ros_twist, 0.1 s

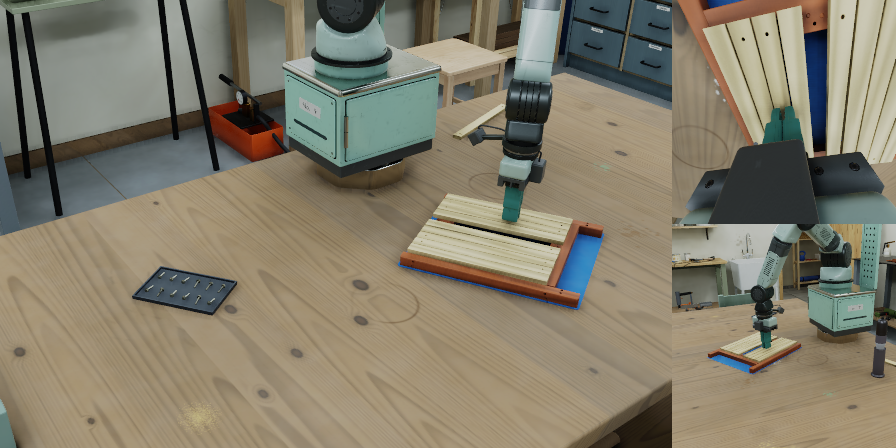R 382 63 47, -2 -1 -100, 50 -87 0, 5. Camera 1258 -960 778, -71 50 -50, 58 82 0

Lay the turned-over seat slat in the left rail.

twist: {linear: {x: 0.129, y: 0.070, z: 0.004}, angular: {x: 0.02, y: -0.12, z: 0.00}}
gripper: {position: 0.008}
